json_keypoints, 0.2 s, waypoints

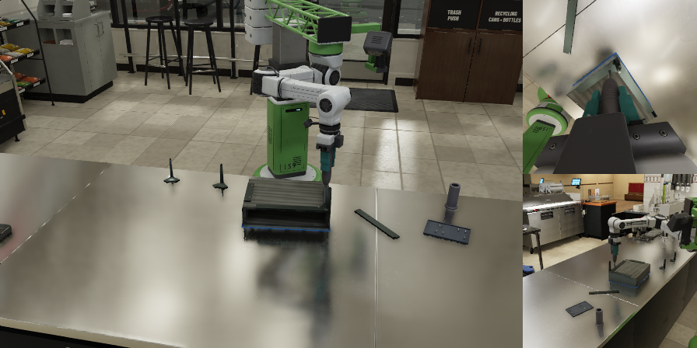R 837 -209 238, 0 1 -100, 66 -75 0, 32. Base. Camera 2193 -878 965, -85 27 -45, 31 95 -1
{"arm": {"points": [836.7, -209.4, 358.3, 819.9, -189.1, 238.4, 854.1, -228.2, 238.3]}, "base": [0.0, 0.0, 0.000]}

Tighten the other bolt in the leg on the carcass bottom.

{"arm": {"points": [836.6, -209.4, 352.0, 830.5, -201.1, 232.0, 843.8, -216.3, 232.0]}, "base": [-0.2, -0.1, 0.000]}
